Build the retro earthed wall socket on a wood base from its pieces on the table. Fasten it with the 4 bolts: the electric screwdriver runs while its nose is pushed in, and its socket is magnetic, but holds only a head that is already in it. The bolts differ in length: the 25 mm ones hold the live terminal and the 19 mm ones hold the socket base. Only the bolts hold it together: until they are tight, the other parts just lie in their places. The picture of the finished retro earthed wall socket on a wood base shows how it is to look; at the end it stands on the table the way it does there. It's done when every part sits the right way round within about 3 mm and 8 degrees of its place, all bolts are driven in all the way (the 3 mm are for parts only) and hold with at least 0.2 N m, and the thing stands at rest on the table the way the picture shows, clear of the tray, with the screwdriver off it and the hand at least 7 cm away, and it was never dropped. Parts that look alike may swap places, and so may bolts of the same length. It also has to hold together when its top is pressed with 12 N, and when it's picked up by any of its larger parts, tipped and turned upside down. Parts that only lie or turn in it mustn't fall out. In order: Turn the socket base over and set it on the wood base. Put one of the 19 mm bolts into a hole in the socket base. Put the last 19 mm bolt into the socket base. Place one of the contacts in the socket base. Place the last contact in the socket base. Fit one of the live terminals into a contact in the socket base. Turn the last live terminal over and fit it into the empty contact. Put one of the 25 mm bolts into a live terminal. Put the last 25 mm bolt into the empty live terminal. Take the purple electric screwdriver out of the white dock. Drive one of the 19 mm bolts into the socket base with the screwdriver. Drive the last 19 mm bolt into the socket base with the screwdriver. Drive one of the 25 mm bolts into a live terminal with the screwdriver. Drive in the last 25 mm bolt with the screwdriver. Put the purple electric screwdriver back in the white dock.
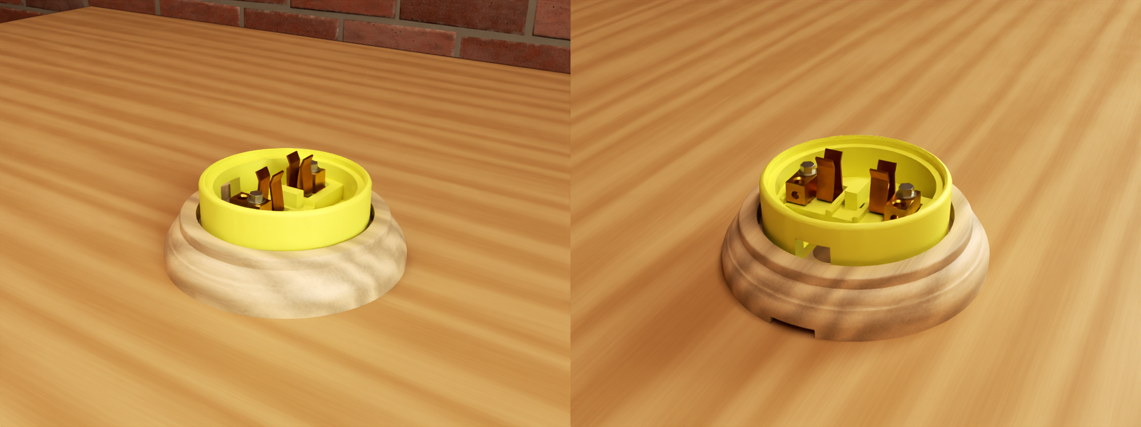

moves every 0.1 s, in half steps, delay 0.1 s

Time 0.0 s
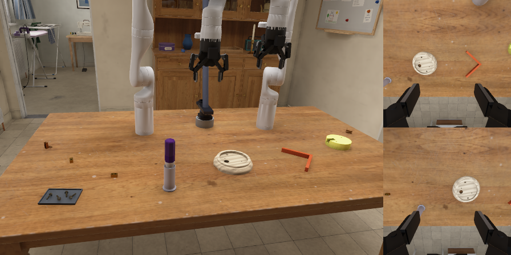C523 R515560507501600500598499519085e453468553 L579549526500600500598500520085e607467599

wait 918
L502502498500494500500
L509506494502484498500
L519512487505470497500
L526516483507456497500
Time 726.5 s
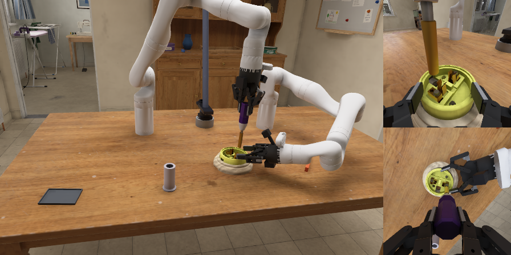C523 R550581489499600500565500424032e485485529 L552627494415524547548500588076e665583516

hold
hold
hold
hold
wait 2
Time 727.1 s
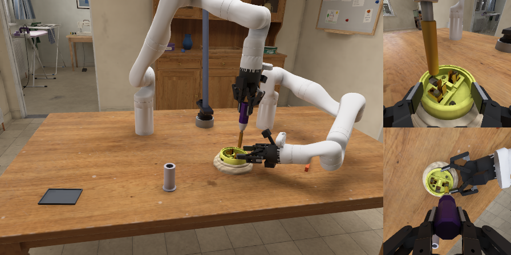C523 R550581489499600500565500424032e485485529 L552627494415524547548500588076e665583516

hold
hold
hold
hold
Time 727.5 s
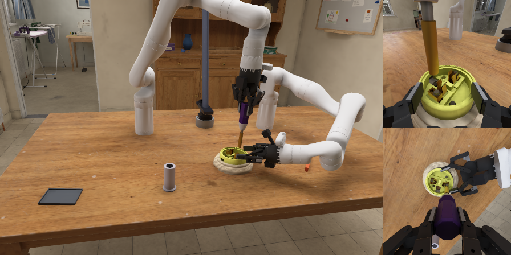C523 R550581489499600500565500424032e485485529 L552627494415524547548500588076e665583516

hold
hold
hold
hold
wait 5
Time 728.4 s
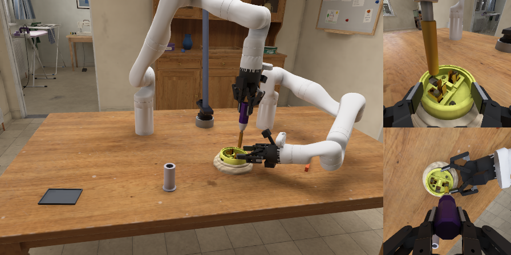C523 R550581489499600500565500424032e485485529 L552627494415524547548500588076e665583516

hold
hold
hold
hold
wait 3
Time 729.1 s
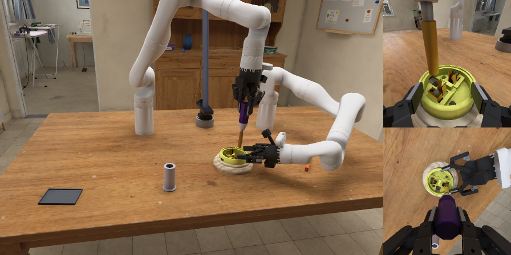C523 R550581489499600500565500424032e485485529 L552627494415524547548500588076e665583516

R498488500
R496474499
R482464490500508500500
R460468478500520500500
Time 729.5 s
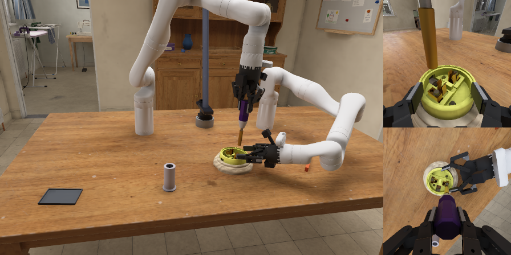C523 R549577489499600500564500423032e484483530 L552627494415524547548500588076e665583516

R436476461500532500500
R421484456500540498500
R413490454500544498500 L500508500
R408494451500546500500e463482513 L500496502
